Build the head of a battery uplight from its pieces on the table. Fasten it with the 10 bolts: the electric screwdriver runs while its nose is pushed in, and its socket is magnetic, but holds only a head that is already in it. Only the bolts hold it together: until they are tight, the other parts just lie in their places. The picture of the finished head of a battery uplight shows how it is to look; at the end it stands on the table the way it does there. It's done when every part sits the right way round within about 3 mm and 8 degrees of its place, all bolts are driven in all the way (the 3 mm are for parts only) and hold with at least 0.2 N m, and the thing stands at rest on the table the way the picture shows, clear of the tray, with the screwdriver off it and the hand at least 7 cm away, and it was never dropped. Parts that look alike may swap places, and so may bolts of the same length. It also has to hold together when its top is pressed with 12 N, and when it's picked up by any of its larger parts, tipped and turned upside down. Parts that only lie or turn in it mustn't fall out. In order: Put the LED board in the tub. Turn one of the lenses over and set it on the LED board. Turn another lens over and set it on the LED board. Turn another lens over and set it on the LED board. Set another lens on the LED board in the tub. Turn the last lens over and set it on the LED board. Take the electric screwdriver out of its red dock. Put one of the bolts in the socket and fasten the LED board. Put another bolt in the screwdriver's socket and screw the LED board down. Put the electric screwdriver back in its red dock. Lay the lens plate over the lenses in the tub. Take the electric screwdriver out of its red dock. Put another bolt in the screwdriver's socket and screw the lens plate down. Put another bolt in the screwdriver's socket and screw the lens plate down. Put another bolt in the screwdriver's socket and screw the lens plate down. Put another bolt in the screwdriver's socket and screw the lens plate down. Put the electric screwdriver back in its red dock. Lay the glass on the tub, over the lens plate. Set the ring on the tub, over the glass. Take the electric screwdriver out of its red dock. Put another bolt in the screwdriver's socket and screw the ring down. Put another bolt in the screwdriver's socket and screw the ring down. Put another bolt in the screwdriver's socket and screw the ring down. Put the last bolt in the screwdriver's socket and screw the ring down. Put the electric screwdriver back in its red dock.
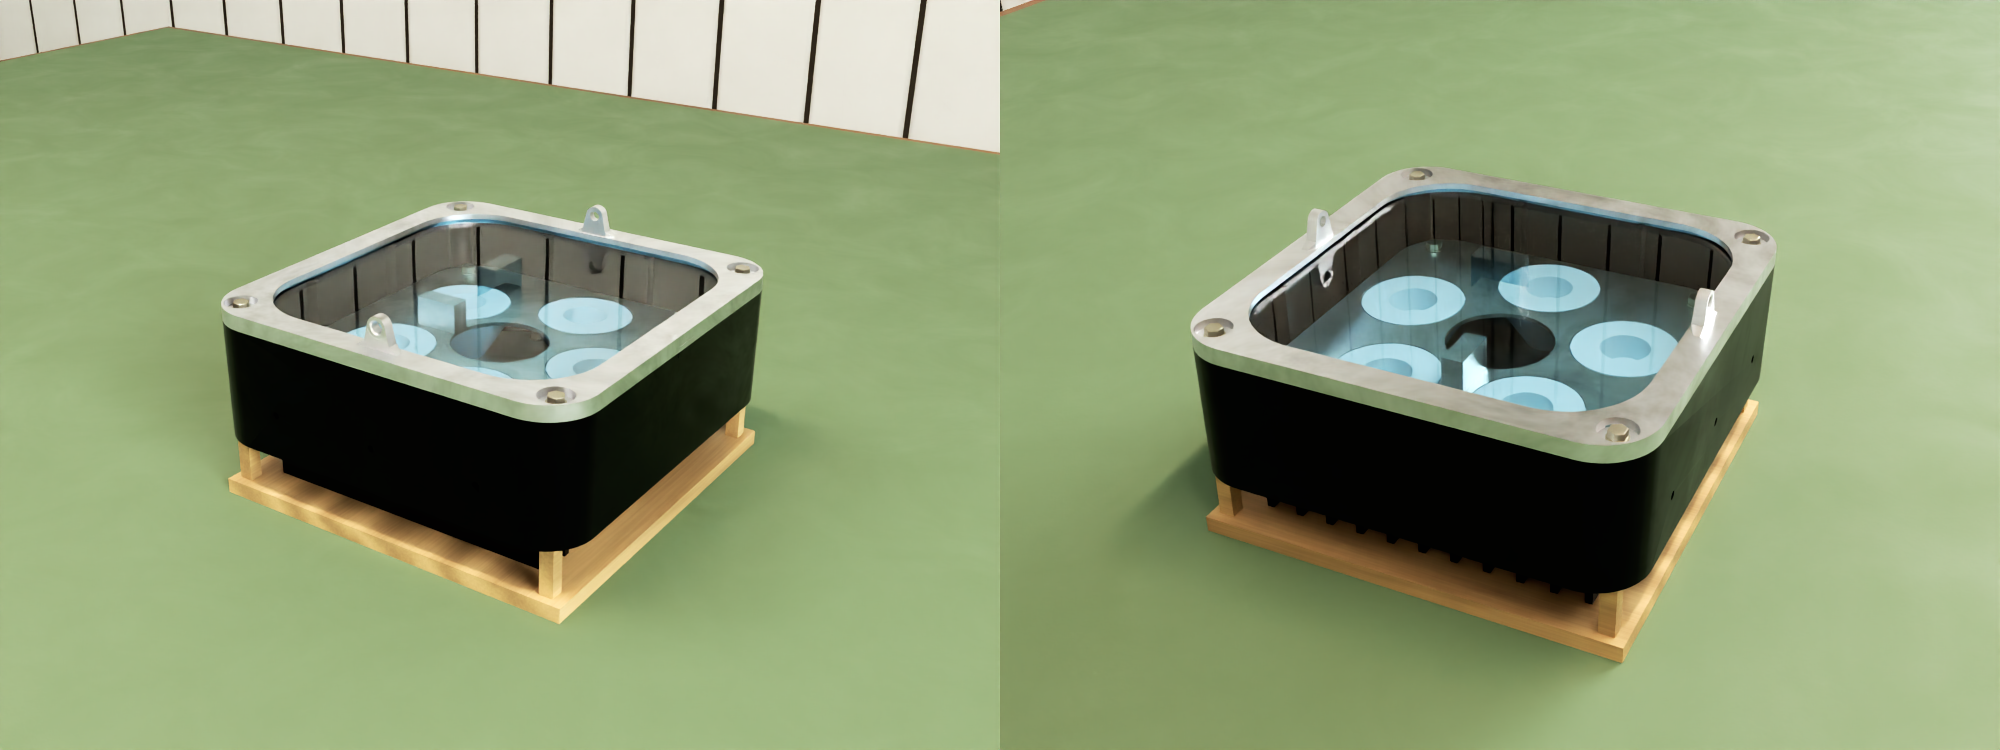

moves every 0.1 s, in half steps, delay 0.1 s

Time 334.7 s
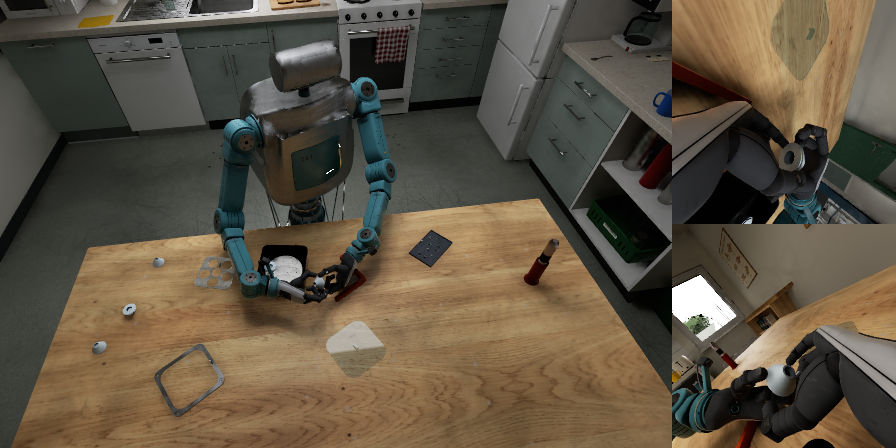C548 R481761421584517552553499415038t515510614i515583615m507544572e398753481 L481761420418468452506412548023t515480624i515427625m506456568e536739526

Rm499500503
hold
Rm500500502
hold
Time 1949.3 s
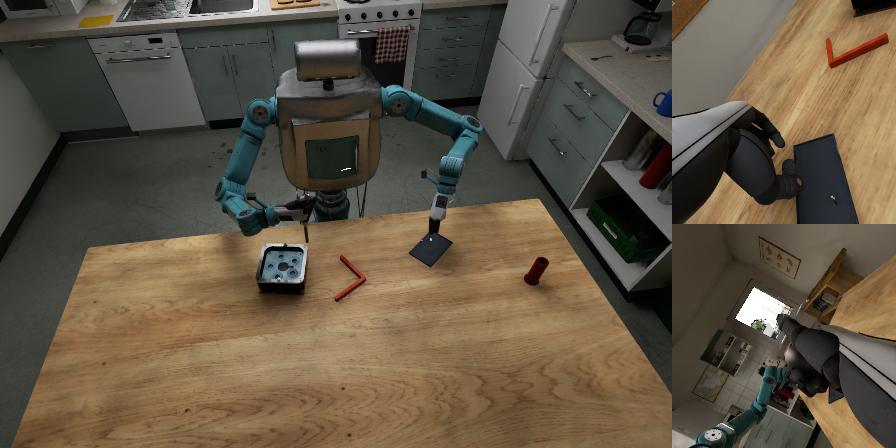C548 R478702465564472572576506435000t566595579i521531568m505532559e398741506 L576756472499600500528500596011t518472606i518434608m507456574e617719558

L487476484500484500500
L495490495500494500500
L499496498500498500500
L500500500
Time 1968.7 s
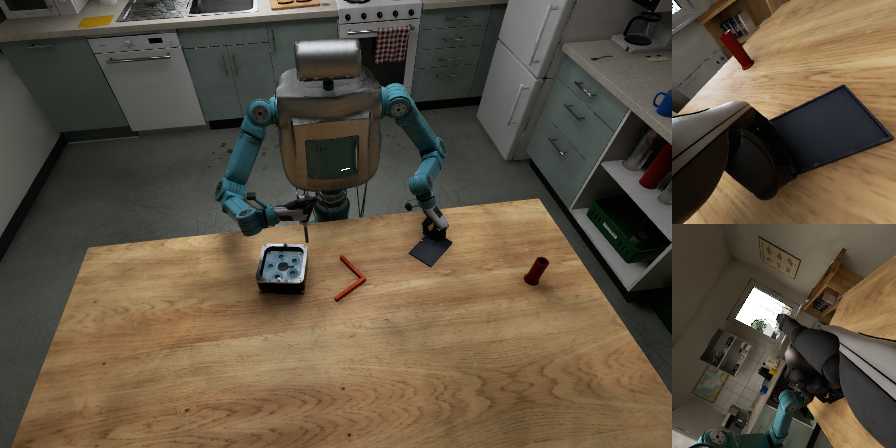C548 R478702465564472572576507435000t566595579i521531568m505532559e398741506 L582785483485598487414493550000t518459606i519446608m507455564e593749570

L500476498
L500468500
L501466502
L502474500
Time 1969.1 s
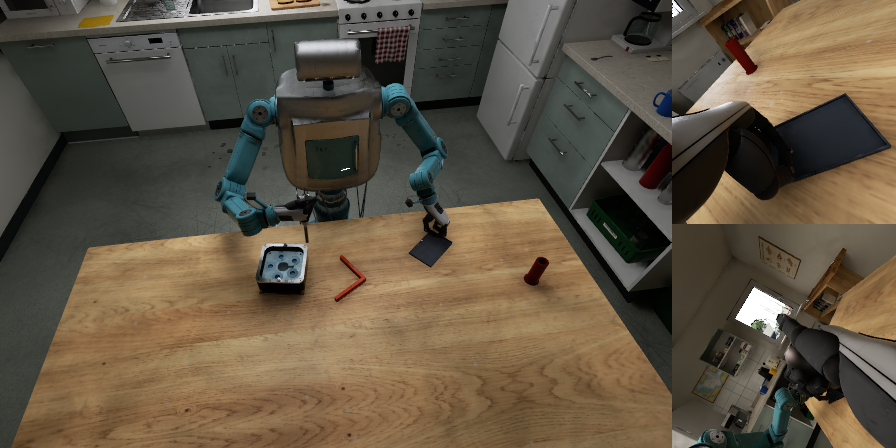C548 R478702465564472572576507435000t566595579i521531568m505532559e398741506 L582779483485598486414494550000t518459606i519446608m507455563e594749569

L500486500
hold
L500498500
hold
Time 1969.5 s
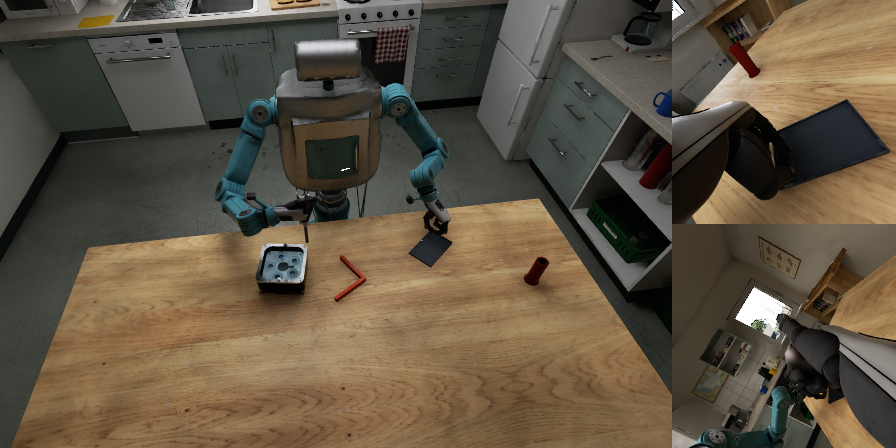C548 R478702465564472572576506435000t566595579i521531568m505532559e398741506 L582776483485598487414493550000t518459606i519446608m507455563e594748568

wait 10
L498500500500500502500
L494498499501502504500
L488496497502504509500
L483494496503506511500
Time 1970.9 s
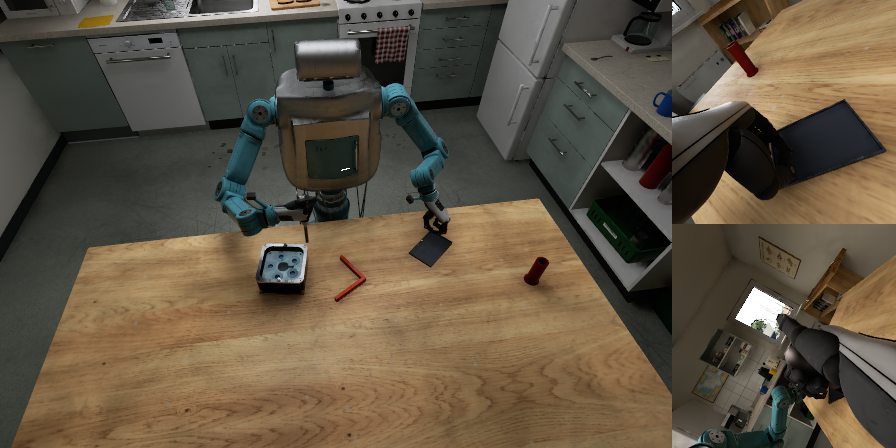C548 R478702465564472572576507435000t566595579i521531568m505532559e398741506 L581776483482598487414491551000t518459606i519446608m507455563e594748568

L475492494504510516500
L469492494505512520500
L467490493505512522500e502500486
L467488493504512524500
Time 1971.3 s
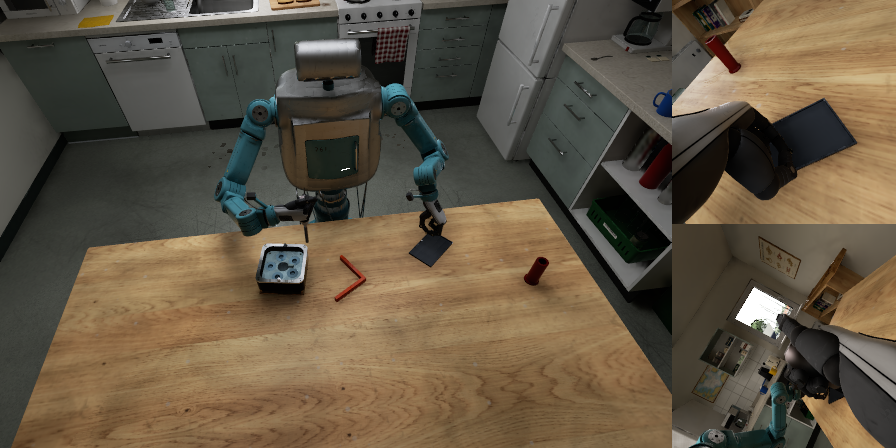C548 R478702465564472572576507435000t566595579i521531568m505532559e398741506 L575774482469595492420479557000t518459606i519446608m507455563e594749565

L468490496504514524500
L468490496503514521500
L467490493503514521500
L467490493503514521500
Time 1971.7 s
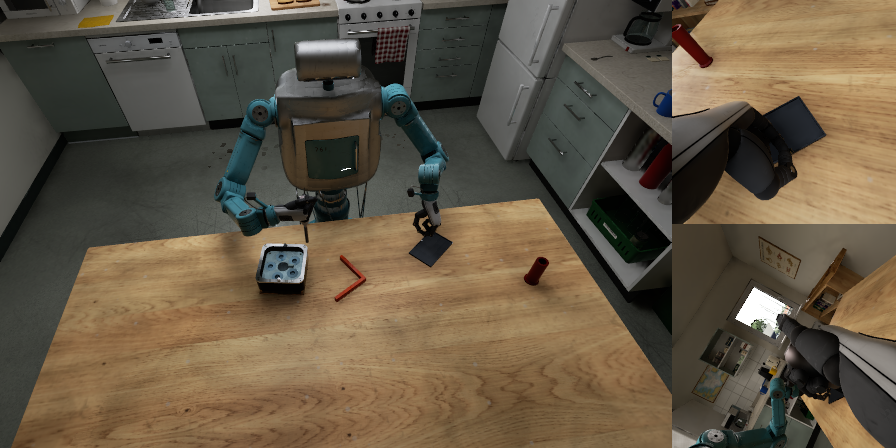C548 R478702465564472572576506435000t566595579i521531568m505532559e398741506 L567772481454589499431465563000t518459606i519446608m507455563e593749562

L467490493503514521500
L469490494503514521500
L469490494501514521500
L469490492498516522500
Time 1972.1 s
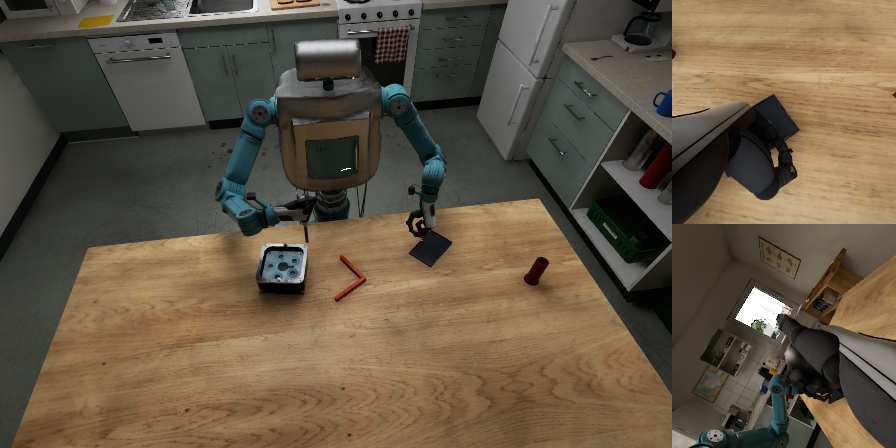C548 R478702465564472572576506435000t566595579i521531568m505532559e398741506 L559769480440580507445453569000t518459606i519446608m507455563e591750559

L470490494498516522500
L470490494498516522500
L470490494498516522500
L470490494498516522500
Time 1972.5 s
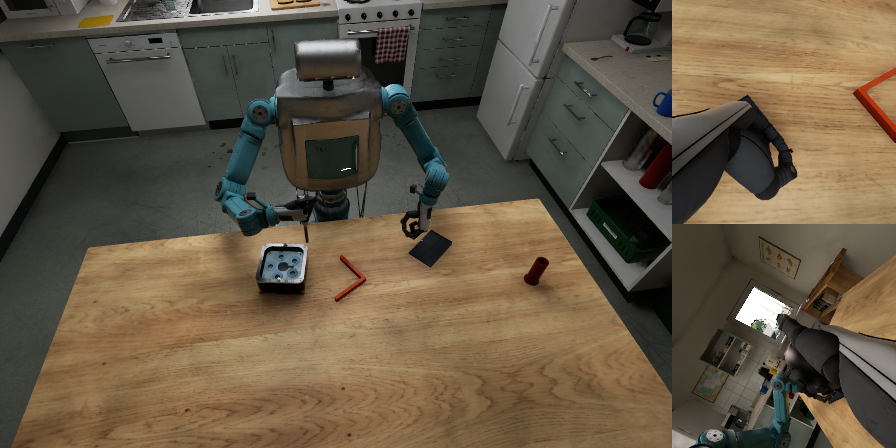C548 R478702465564472572576507435000t566595579i521531568m505532559e398741506 L552767479429569514462446575000t518459606i519446608m507455563e589751557

L471490493496516522500
L473490493494516523500
L475490494494516523500
L477488494494516523500
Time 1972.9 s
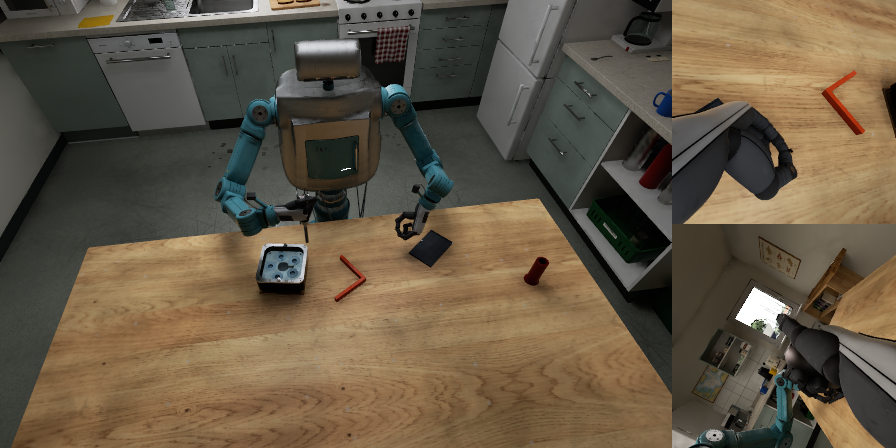C548 R478702465564472572576507435000t566595579i521531568m505532559e398741506 L545764478421557522482443580000t518459606i519446608m507455563e587753554

R506498501 L477488494492514523500
R514496503 L479490495492514523500
R533488508500498500500 L481490493492514525500
R556480514500496500500 L482490491490514524500
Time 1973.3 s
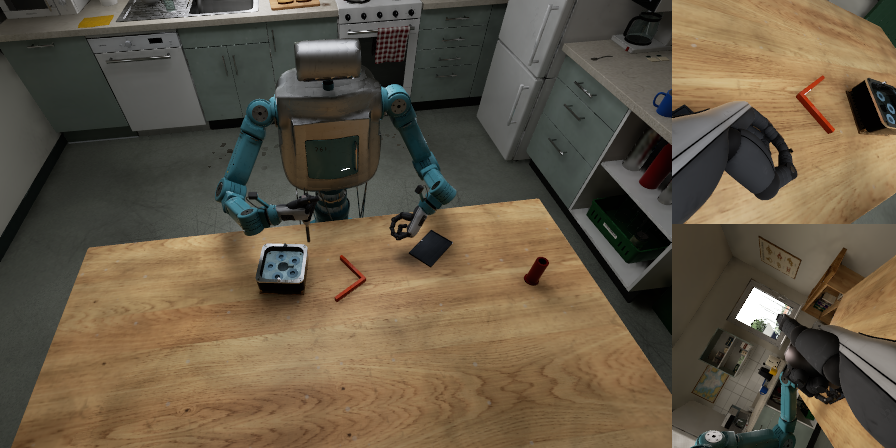C548 R480701465564472572576507435000t566595579i521531568m505532559e398741505 L540761477415544529501446584000t518459606i519446607m507455563e584754552

R576474519498494501500 L484490492489512526500
R587474522498494501500 L487488495489512528500
R591474523500494500500 L491488494486512530500
R592474526500494500500 L492488492486512531500
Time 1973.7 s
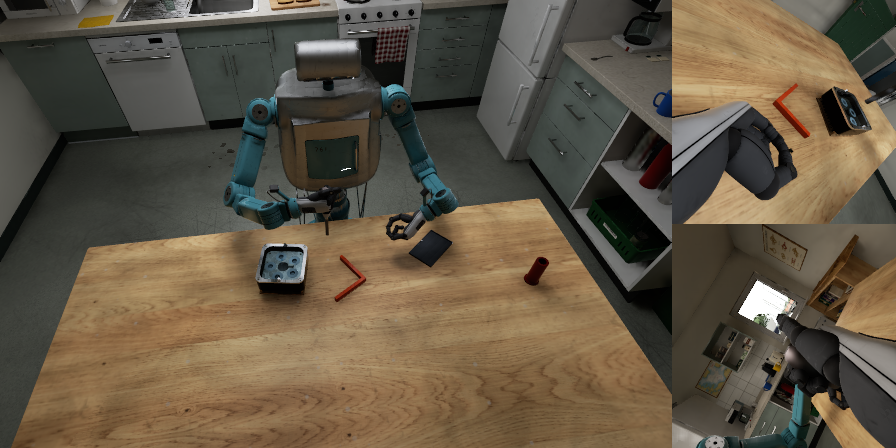C548 R497696469560472575579506439000t566595579i521531568m505532559e407740500 L537758476410528534519456588000t518459606i519446607m507455563e580755550

R592472526500496502500 L496488493485512533500
R591472523500496502500 L500486492485510535500
R592474521500494500500 L502486490484508537500
R592472521500494500500e567476474 L507486487484508539500
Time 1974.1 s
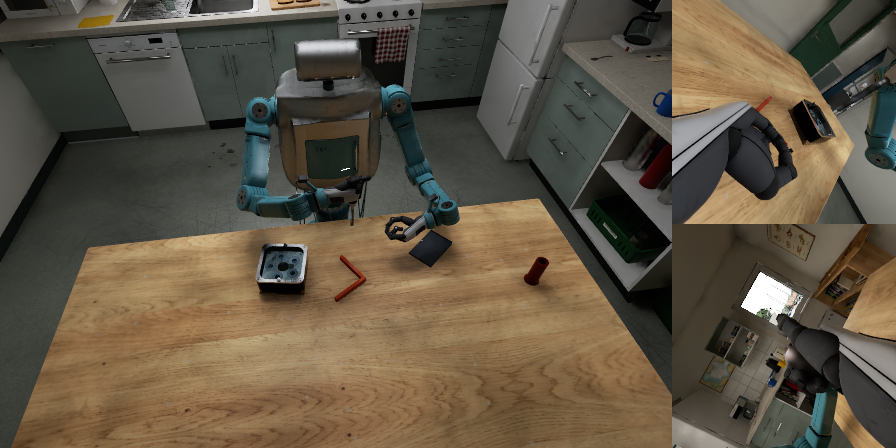C548 R517690474556472578582506443000t566595579i521531568m505532559e420738494 L536754474409509540536473589000t518459606i519446607m507455563e576756547

R593470524500496502500 L514486487486506540500
R592470526500496502500 L518486488486504538500
R591472525500496500500 L517488490488504532500
R585476522500496500500e565464490 L513492491492504525500
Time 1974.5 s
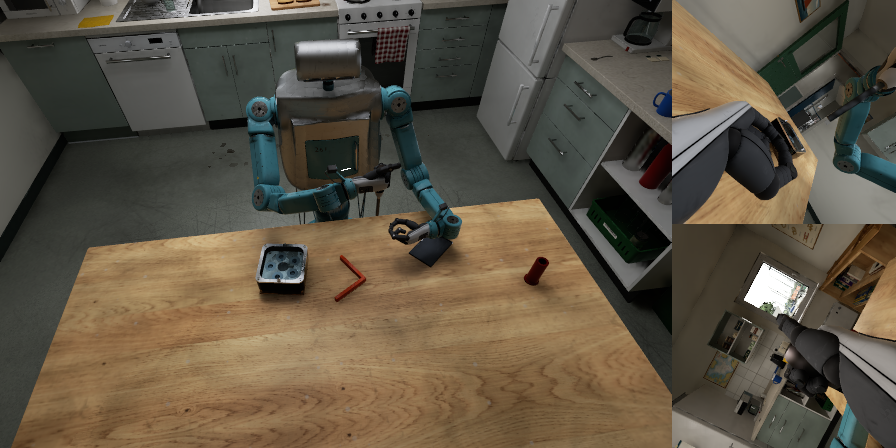C548 R537684480552472580585507447000t566595579i521531568m505532559e436733489 L539750472411487544545495589000t518459606i519446607m507455563e571756541

R564484516e541462486 L510494494496502517500e504490485
R542488513498498501500e520468487 L505498497498502510500
R521494505
L500500498
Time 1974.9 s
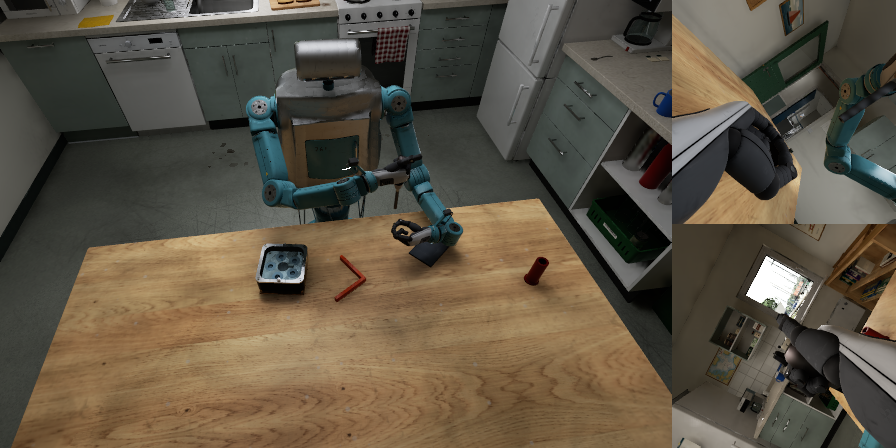C548 R550681483550472582586506450000t566595579i521531568m505532559e446726487 L541749471414478546546503589000t518459606i519446607m507455563e571755537

hold
hold
hold
hold
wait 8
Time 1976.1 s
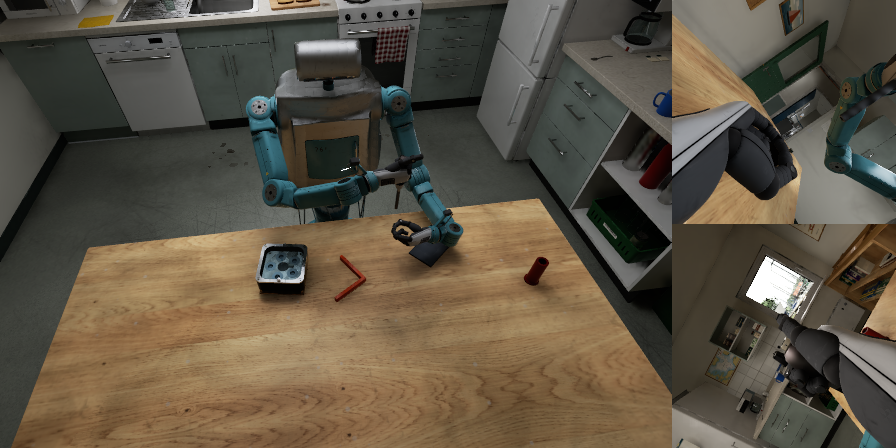C548 R550681483550472582586506449000t566595579i521531568m505532559e447725486 L541749470414479546547503588000t518459606i519446607m507455563e571754536

R500498502500500500500
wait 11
Li504515489
hold
hold
hold
hold
R500502500
R498508500500494500500e499496498
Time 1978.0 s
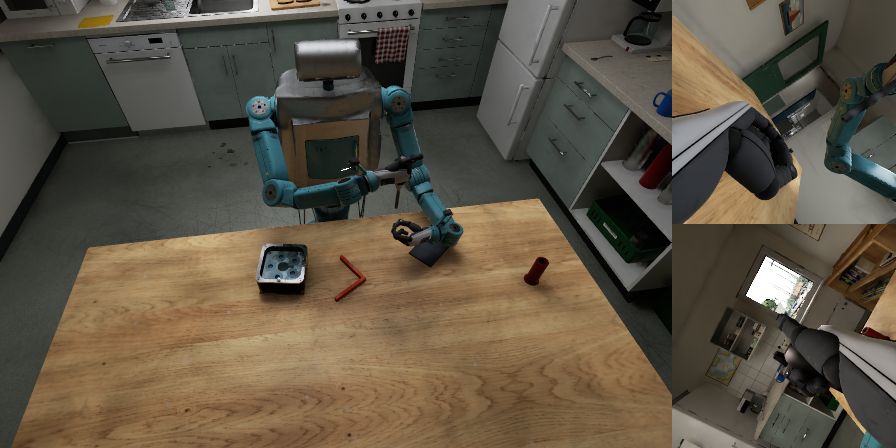C548 R550681483550472582586506449000t566595579i521531568m505532559e447725486 L541749470414479546547503588000t518459606i519446607m507455563e571754536

R496518499500488500500
R493532496500482500500e509494498
R490542498498476500500e511490499
R490542499498478500500e509490498
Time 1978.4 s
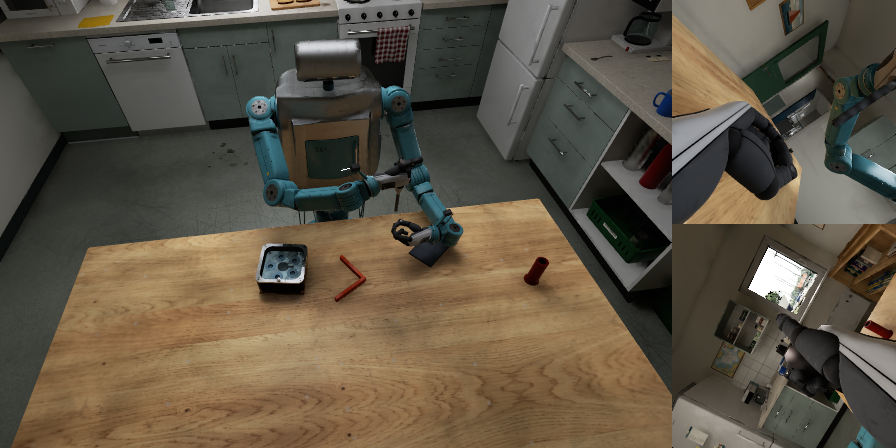C548 R549685483543471585590507457000t566595579i521531568m505532559e448725486 L541749470414479546547503588000t518459606i519446607m507455563e571755536

R491538502500484500500e505492497
R496532501500492500500
R500526502e498500500
R501518502
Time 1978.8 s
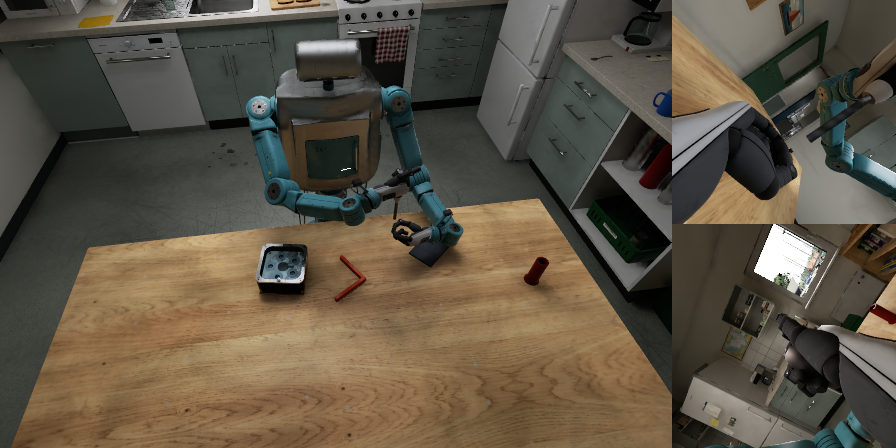C548 R546694483533471590594506468000t566595579i521531568m505532559e449724486 L541749470414479546547503588000t518459606i519446607m507455563e571755536

R500510500e497494495
R500504500
hold
hold
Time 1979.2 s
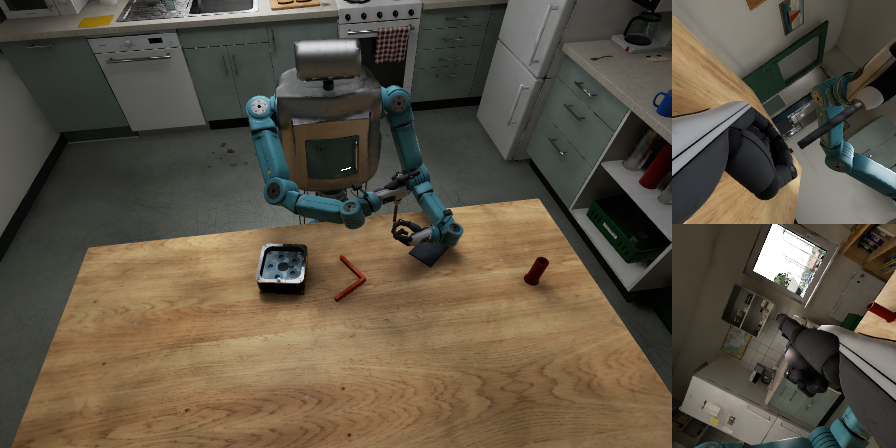C548 R547696483533471590594506468000t566595579i521531568m505532559e448724486 L541749470414479546547503588000t518459606i519446607m507455563e571754536

hold
hold
hold
hold
R500500500
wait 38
L500498500
L500494500499502498500
L498490501497506495500
L498488501
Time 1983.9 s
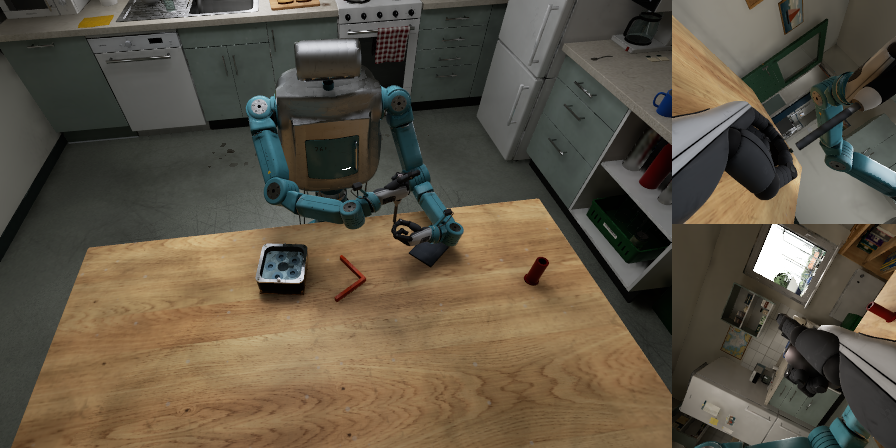C548 R547697483533471590594506468000t566595579i521531568m505532559e448724486 L541748470414480547548503588000t518459606i519446607m507455563e571754536

L498490500499504498500
L499494498
hold
L500498498
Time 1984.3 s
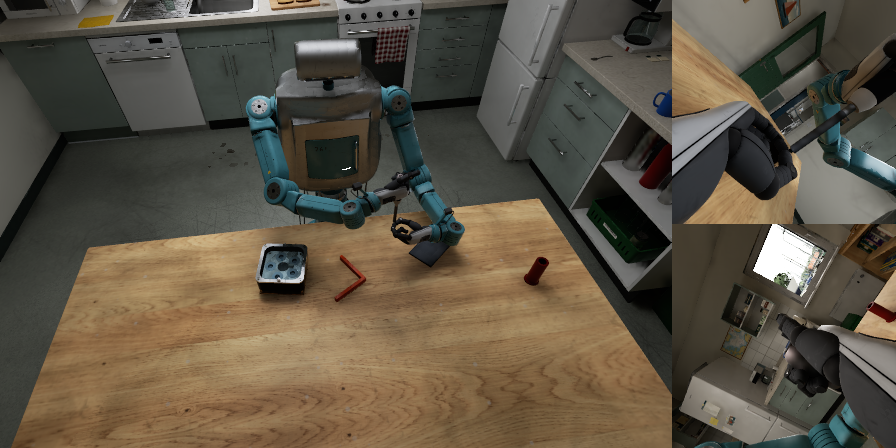C548 R547697483533471590594506468000t566595579i521531568m505532559e448724486 L541747470415482550550503587000t518459606i519446607m507455563e572753535

hold
L502498500
hold
L501498502
L501498504
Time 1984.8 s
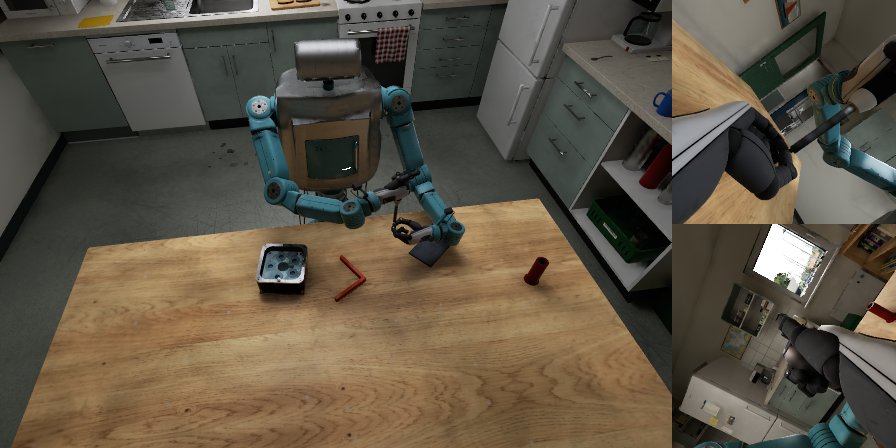C548 R547696483533471590594506468000t566595579i521531568m505532559e448724486 L541746470415482550550503587000t518459606i519446607m507455563e572753535

L497498503
L496500501
L494502500
L496502499
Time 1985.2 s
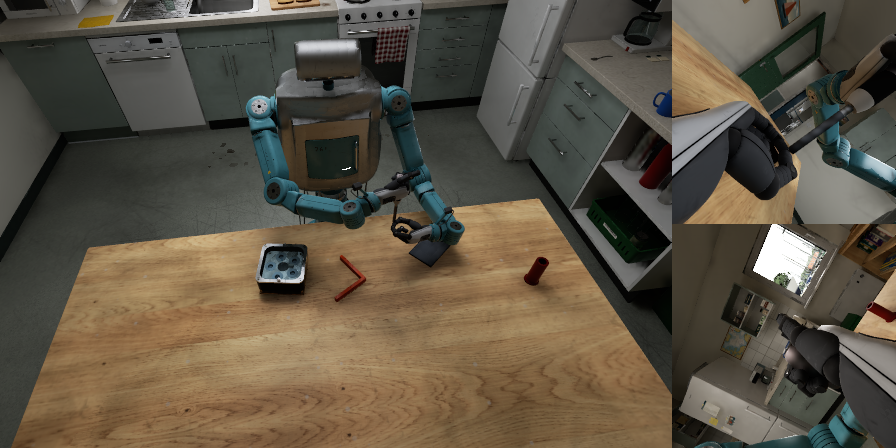C548 R547697483533471590594506468000t566595579i521531568m505532559e448724486 L541746471415482549550503587000t518459606i519446607m507455563e572754535

L499500496
L501500496
L502500499
hold
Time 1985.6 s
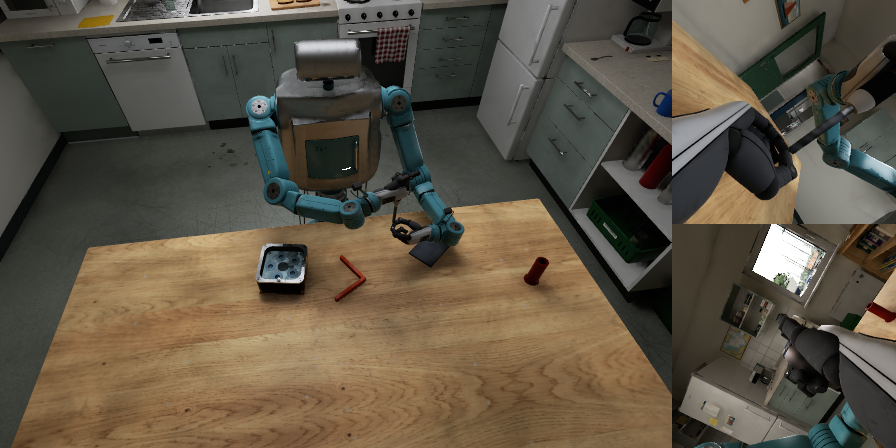C548 R547697483533471590594506467000t566596579i521531568m505532559e448724486 L540746470415482550550503587000t518459606i519446607m507455563e572753535

L504500501
L501500502
L499500504
hold
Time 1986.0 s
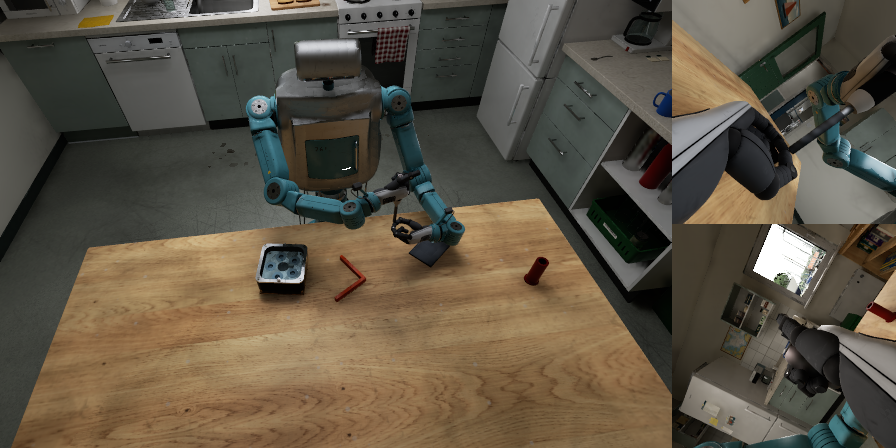C548 R547697483533471590594506468000t566596579i521531568m505532559e448724486 L541746470415482550550503587000t518459606i519446607m507455563e572753535

L498498500
hold
L500496500
hold
hold
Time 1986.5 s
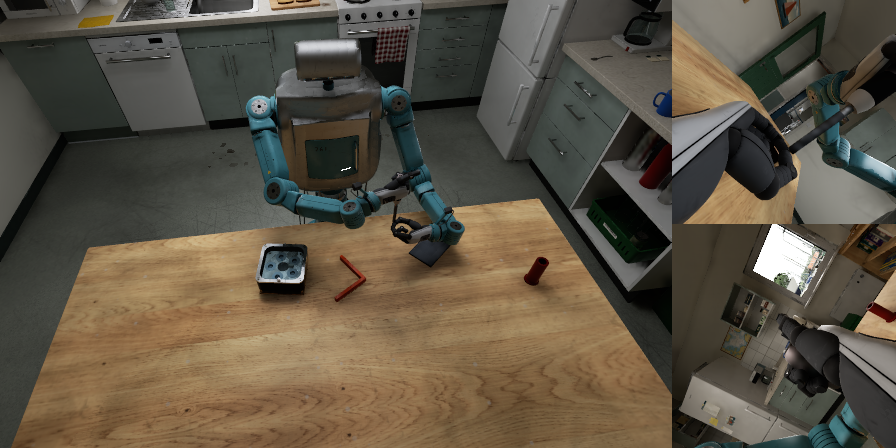C548 R547696483533471590594506468000t566596579i521531568m505532559e448724486 L541746471415482550550503587000t518459606i519446607m507455563e572753535

hold
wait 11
L500500500t501489493i502511493
Lt500497499i500503499
Lt500501500i500499500
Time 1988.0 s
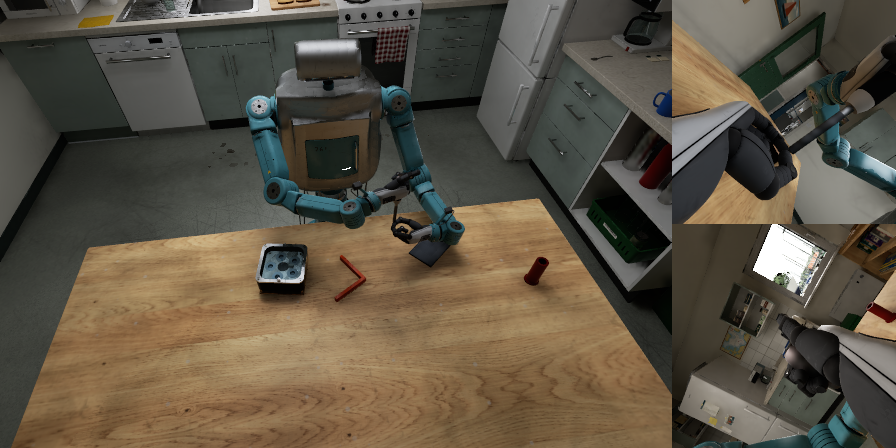C548 R547696483533471590594506468000t566596579i521531568m505532559e448723486 L541746470415482550550503587000t518459606i520446608m507455563e572753535

Lt500502500i499498500
Lt501503500i500497500
Lt501503500i500497500
Lt500506500i499494500m500501503
Lt500506501i499494500m500500506
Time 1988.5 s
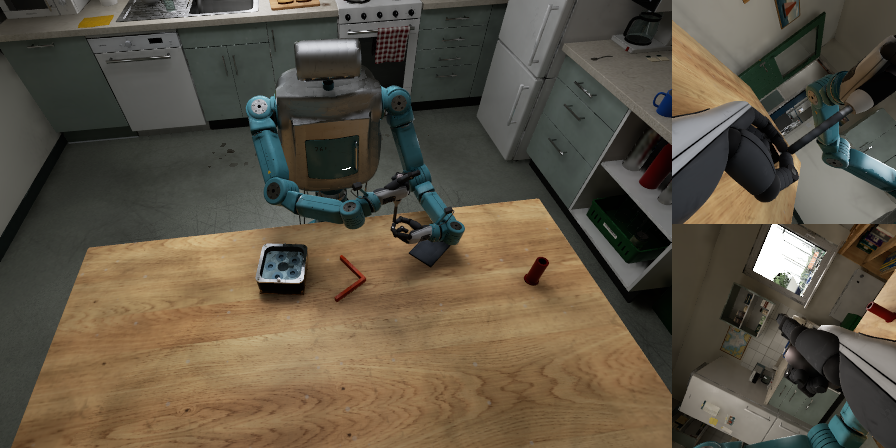C548 R547697483533471590594506468000t566596579i521531568m505532559e448724486 L541746470415482550550503587000t518462606i519443608m507455563e572753535

Li499497500m500500506
L500500500t500502500m500500506
Lt500501500m500501505
Lm500500502
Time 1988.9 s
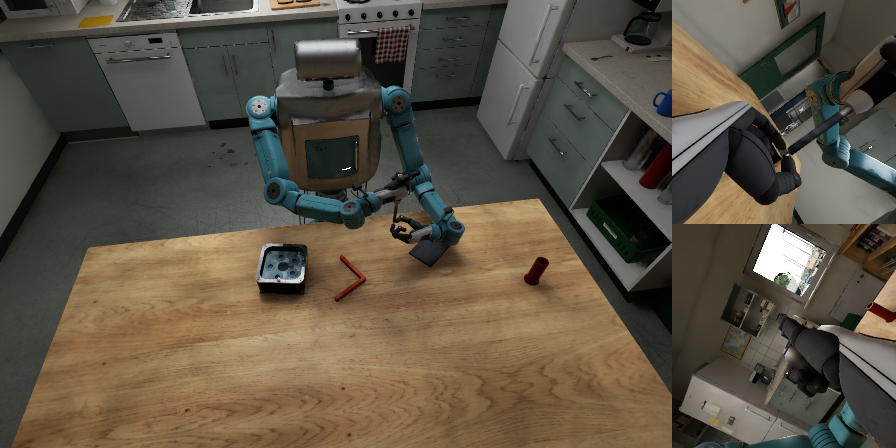C548 R547697483533471590594506468000t566596579i521531568m505532559e448724486 L541746470415482550550503587005t518467606i518439608m507456571e572753535

Lm499500502
Lm499500502
L500502500
L500506502m500500501
L500510502
L500514502
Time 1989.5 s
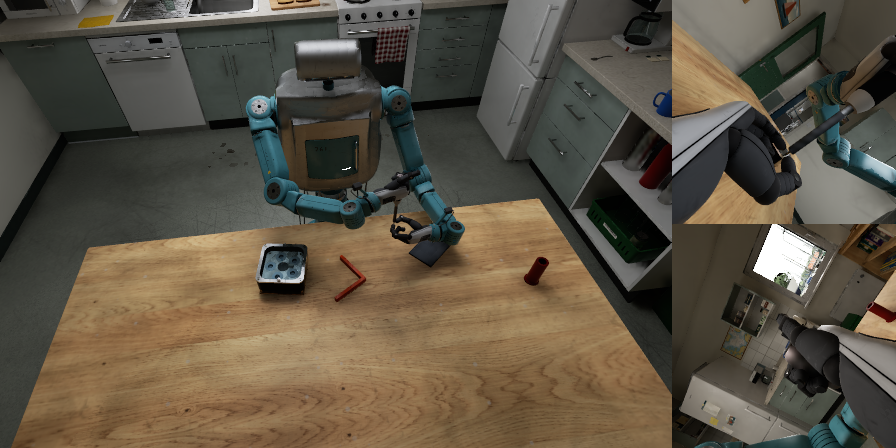C548 R547697483533471590594506468000t566596579i521531568m505532559e448724486 L541746471415482550550503587005t518468607i518439608m506457574e572753535

L500514500
L498512500
L498508500
hold
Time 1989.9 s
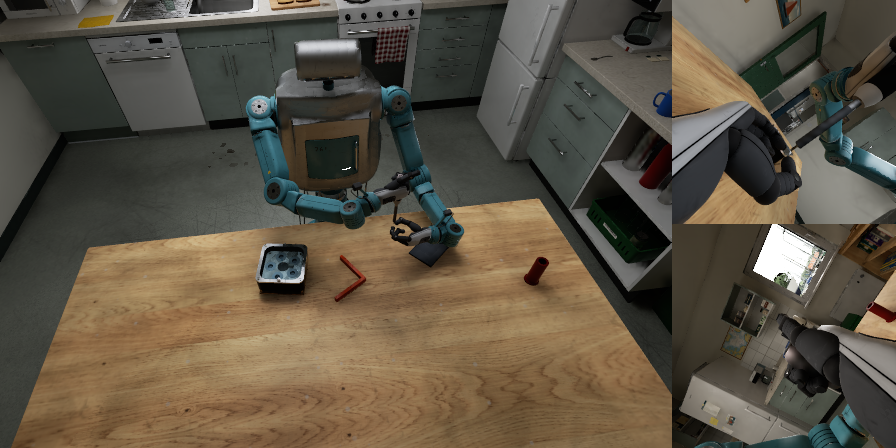C548 R547697483533471590594506468000t566596579i521531568m505532559e448724486 L541749471415482549550503587005t518468607i518439608m506457574e572753535

hold
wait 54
R500496500 L500502500
R500488500e498488493 L500504500
R500478500e493480486 L500508500
